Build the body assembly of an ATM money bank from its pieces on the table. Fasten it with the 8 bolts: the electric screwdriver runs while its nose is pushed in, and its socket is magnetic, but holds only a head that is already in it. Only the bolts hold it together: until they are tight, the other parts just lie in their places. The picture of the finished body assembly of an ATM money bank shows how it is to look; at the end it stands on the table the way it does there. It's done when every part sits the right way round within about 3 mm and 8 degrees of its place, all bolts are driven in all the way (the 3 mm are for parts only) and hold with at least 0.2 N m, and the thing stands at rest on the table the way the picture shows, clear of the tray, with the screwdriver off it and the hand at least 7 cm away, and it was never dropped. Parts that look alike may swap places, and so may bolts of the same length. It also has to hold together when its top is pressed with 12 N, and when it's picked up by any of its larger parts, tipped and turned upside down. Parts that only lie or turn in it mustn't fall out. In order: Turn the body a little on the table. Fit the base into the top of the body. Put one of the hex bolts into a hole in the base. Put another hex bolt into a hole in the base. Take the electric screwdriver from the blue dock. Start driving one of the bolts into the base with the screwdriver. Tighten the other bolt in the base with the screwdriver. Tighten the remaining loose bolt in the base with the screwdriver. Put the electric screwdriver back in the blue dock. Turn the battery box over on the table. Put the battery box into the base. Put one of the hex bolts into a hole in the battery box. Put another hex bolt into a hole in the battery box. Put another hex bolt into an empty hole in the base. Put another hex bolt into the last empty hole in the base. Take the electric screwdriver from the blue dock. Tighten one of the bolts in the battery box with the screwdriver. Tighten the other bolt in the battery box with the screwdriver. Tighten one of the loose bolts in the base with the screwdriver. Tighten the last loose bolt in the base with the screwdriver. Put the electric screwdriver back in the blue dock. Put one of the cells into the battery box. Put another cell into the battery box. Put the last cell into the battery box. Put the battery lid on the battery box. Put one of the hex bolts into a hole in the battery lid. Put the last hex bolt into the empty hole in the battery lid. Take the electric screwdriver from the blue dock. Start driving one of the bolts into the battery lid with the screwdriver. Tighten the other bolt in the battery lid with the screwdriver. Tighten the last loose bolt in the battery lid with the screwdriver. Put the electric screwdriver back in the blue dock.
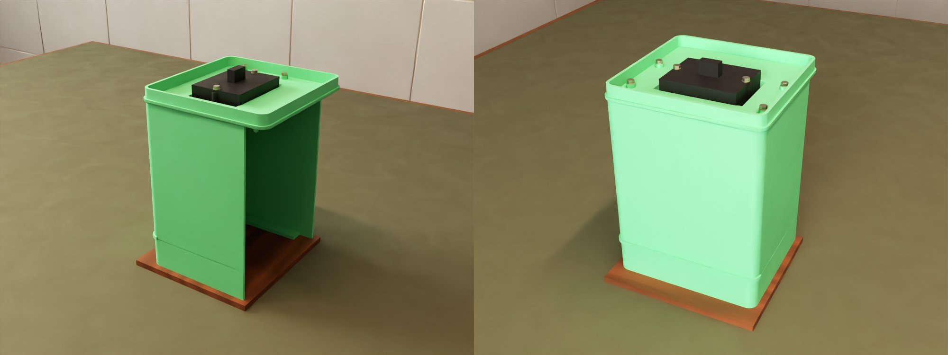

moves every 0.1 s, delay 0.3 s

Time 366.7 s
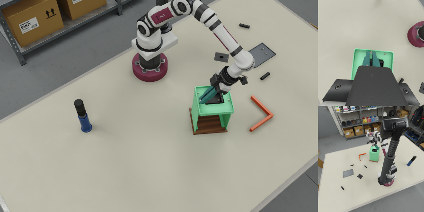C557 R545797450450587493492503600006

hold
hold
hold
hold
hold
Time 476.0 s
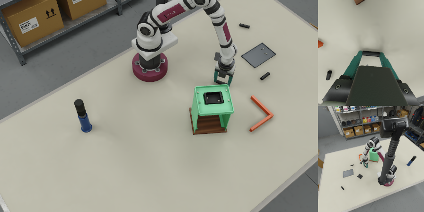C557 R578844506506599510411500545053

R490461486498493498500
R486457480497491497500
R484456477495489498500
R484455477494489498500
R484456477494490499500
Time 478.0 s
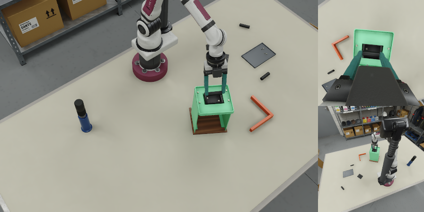C557 R558794456509597476401508493053

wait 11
R499502500
R499504499500501500500
R499504499
R500503499
R499502500
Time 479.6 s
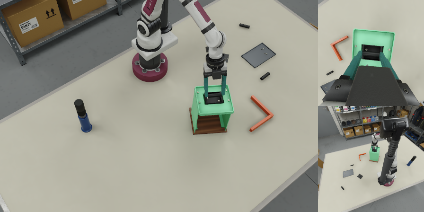C557 R558795456509597476401508493053

R498501500500500501500
R498501500500500504500
R499502500500500507500
R500503500
R501504500499500502500
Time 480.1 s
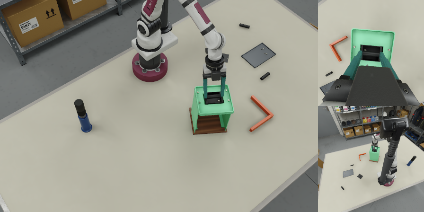C557 R557796455508597476400507494053

R500504500
R500503500
hold
hold
hold
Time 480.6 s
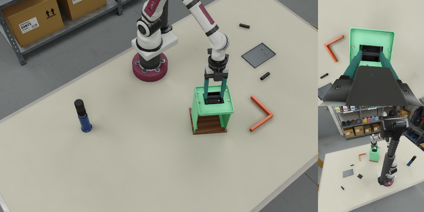C557 R558798455502597475400501494053

hold
hold
R500501500500500500514
R500501500500500500507
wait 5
R500495500
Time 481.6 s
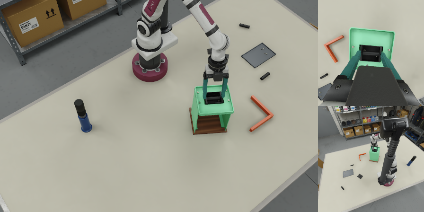C557 R558798455502597475400501494060

R500488500
R500483500
R500482500
R500488500
R500495500
hold
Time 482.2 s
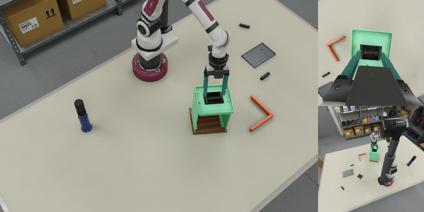C557 R558792455502597475400501494060

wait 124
R500500500500500500508
R503497503500499501500
R507494507499499502500
R516489513496499503500
R524484519493499504500
R533487525491498504500
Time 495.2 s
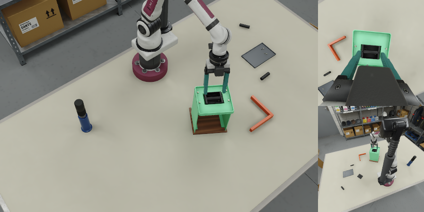C557 R558790456502597475400500493068

R538494528490498504500
R541506529490498504500
R543515529490498503500
R541524525491498501500
R539529521491498500500
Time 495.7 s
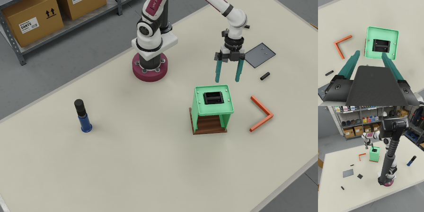C557 R574785468495592460401491492068

R537532519492498499500
R536532519492497497500
R536533518492496496500
R536534518492495496500
R536534519493495496500
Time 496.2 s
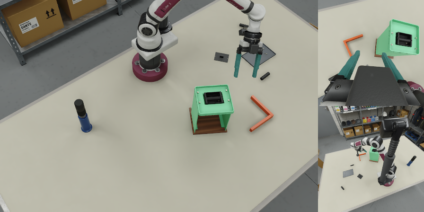C557 R595798480493583445401487491068

R537533519493495495500
R538533519494494494500
R538534519494493494500
R539535519494492494500
R539535519494492493500
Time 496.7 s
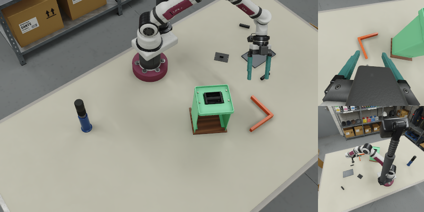C557 R614815490503575434401491486068

R536534518496493493500
R532533516497493494500
R521527510498494496500
R510520504
R503512501
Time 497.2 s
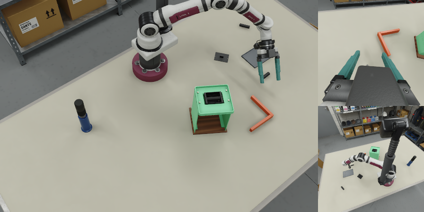C557 R633832499517567428403499476068

R501505500500499499500
hold
hold
hold
hold
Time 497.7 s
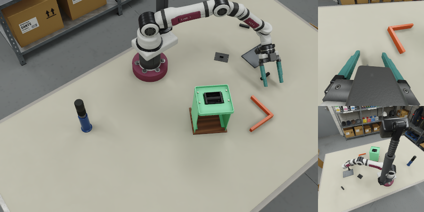C557 R637840501522565427404501472068

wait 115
R499497500501500500500
R499491501501499501500
R496488507505496504500
R493489515510491509500
R490492522515486512500
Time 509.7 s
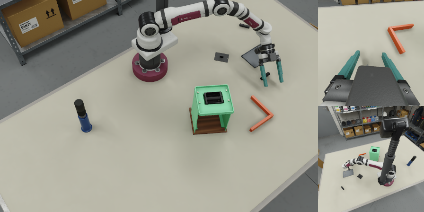C557 R637838501523566428404501471068

R488495526518483512500
R487499529519482509500
R487504529518482506500
R491509521513487503500
R495513510507494501500
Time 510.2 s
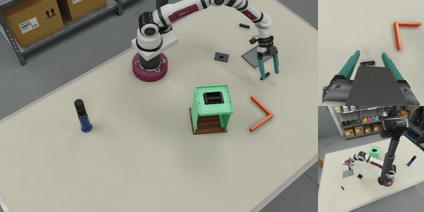C557 R632834512525585453415496447068

R498511503503498501500
R499506501
hold
R500500500
hold
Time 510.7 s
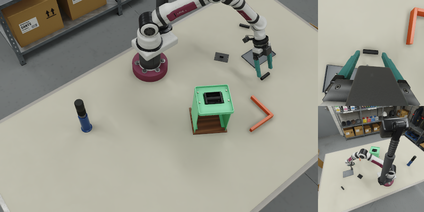C557 R629839518528590467422501437068

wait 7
R501504499
R501509498
R502511498
R503511497
R502507498
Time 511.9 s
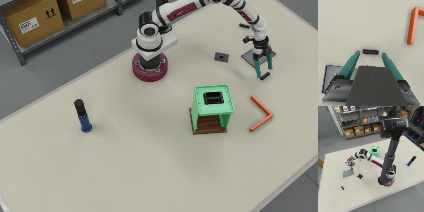C557 R629840518528590467422501437068

hold
hold
R500500500500500500460
R500500500500500500460
R500500500500500500460
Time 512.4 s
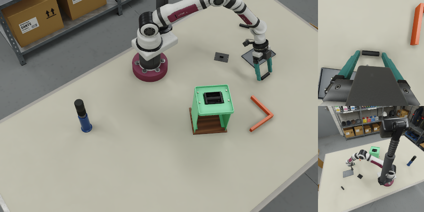C557 R630844517528590467422501437068

R500500500500500500460
R500500499500500500490
R500500500500500500490
R500500500500500500490
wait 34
R500498500
R500492500
R499484498500501500500
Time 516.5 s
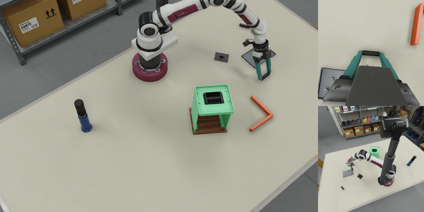C557 R630844517528590467422501437054

R491475491499503501500
R482468483498506503500
R473465477498508504500
R467465473498510505500
R465465470499511506500
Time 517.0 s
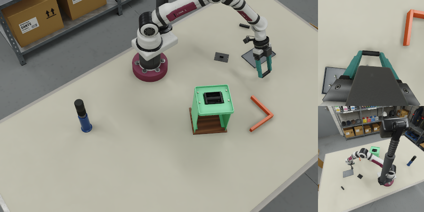C557 R626834513526590465420500440054

R465465470499511506500
R465465470500510506500
R466465469501510506500
R467466469502510507500
R467467471503510506500
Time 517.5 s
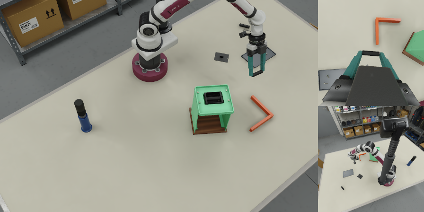C557 R609815499512592462411493455054

R467467473503509505500
R466467474504509505500
R466467473505508504500
R466468472507508504500
R465470470508508503500
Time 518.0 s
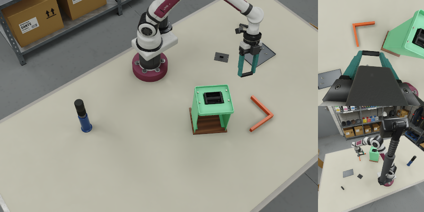C557 R591797484499594467406488469054

R464474468508508502500
R464481465509509502500
R465489462510509502500
R466503462510509501500
R469515465509509499500
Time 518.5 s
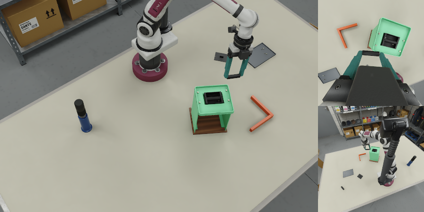C557 R573783468492598483402489481054

R475523471507507499500
R481525478505505499500
R490521488503503499500
R496516496
hold
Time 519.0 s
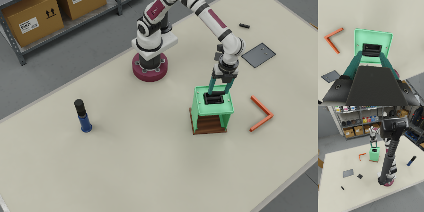C557 R558791452493600500401493493054

R500502500
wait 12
R500501500
R501502501
R501504501
R500504501
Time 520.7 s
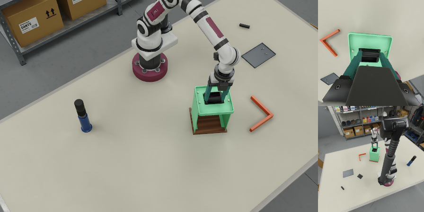C557 R557795451493600501400493494054

R500503501
R502501500
R503501500500500499500
R502502501500500496500
R500503501500500493500
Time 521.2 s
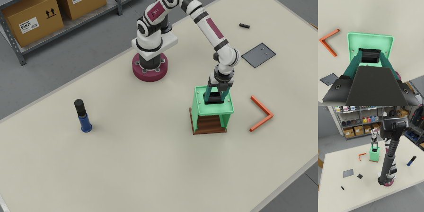C557 R558796451493600501400493494054

R500503500
R500503499500500498500
R500504500
R500504500
hold
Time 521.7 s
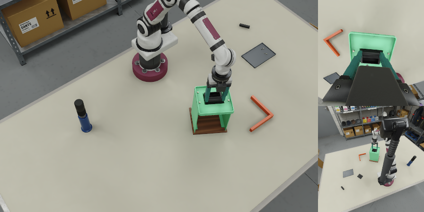C557 R558798451500600501400500494054

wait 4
R500501500500500500514
R500501500500500500506
hold
hold
R500500500
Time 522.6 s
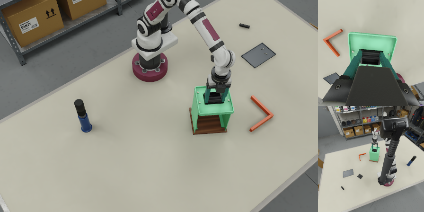C557 R558799451500600501400500494056

R500495500
R500487500
R500482499
R499483499
R500489499
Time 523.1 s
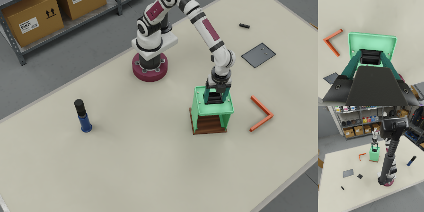C557 R558797451500600501400500494060

hold
hold
hold
hold
hold
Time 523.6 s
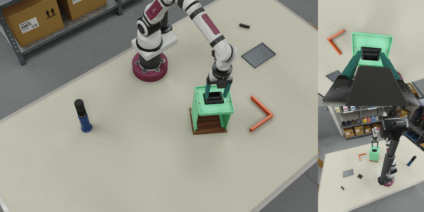C557 R558791451500600501400500494060

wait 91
R500500501500500500508
R502498506501497499500
R505496514502493498500
R509492527503485497500
R512489539505477495500
R516487548506472494500
R518485553507469493500
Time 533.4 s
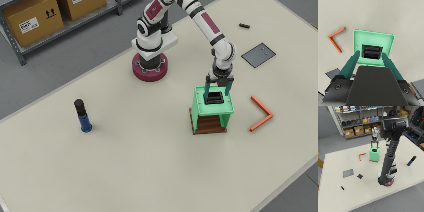C557 R560790455502600502401502487068

R519487555507468491500
R519489556507468490500
R520494556507468490500
R520498556507468489500
R520503556507469489500
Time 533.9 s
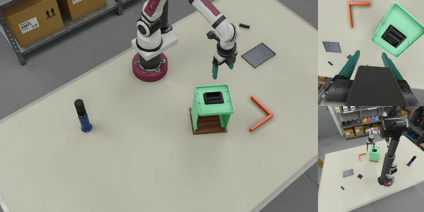C557 R569784481510598515422517439068

R519506557507469489500
R518512556507469488500
R517516554507470488500
R517521552507471488500
R517524551507472488500
